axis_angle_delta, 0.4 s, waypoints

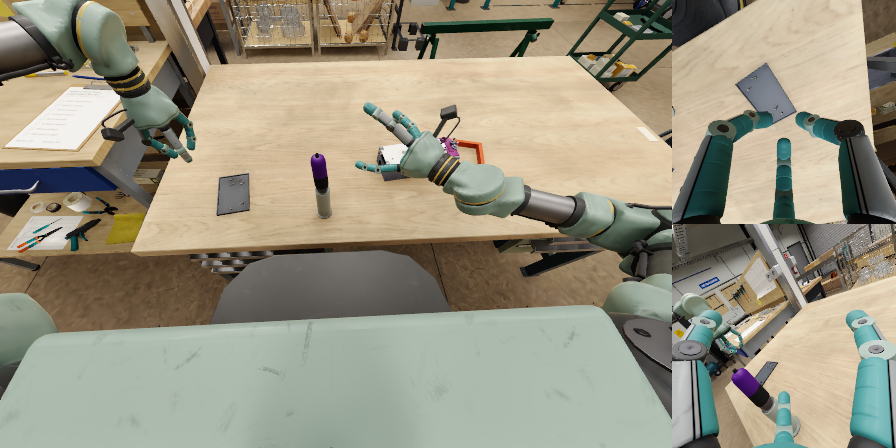R 504 -112 242, 71 71 1, 34 -33 -88, 142, tips 0 -82 146, 71 41 146, -71 41 147. L 531 349 181, -1 -1 -100, -12 99 -1, 31, tips 0 24 147, 20 -12 146, -20 -12 146. Base. Camera 91 -3 572, 49 -2 -87, -5 -100 0

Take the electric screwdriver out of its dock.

right position: -7.8 9.4 -7.0; rotation: 0.10 0.00 0.99 15.0; thumb: 0.0 0.0 0.0; index: 0.0 0.0 0.0; middle: 0.0 0.0 0.0
left position: 0.0 0.0 0.0; gripper: 3.1; thumb: 0.0 0.0 -0.1; index: 0.0 0.0 0.0; middle: 0.0 0.0 0.0
base: 0.0 0.0 0.0
